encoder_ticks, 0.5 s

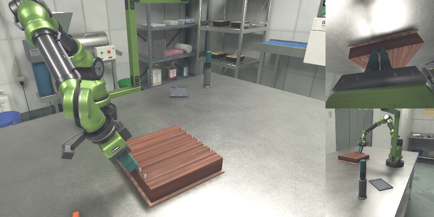R joints 55 45 43 97 -21 66 -117, 413 -83 62, 0 46 -89, -99 13 6, 11. Camera 847 -312 432, -72 56 -41, 62 78 -2
2671,2555,2536,3151,1805,2804,722,11

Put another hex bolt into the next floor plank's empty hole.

2668,2537,2547,3150,1801,2827,712,11
